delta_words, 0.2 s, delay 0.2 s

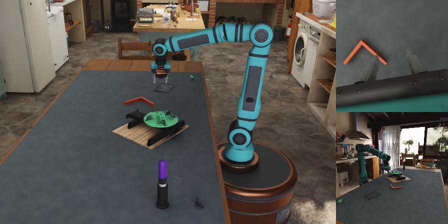R -39 704 1928, -2 98 20, 100 0 9, 59. Base. Camera 846, 0 43 90, 100 -1 0

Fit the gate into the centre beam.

R right 50 down 15 away 101 tipaway 8 cw 18 tipright 1
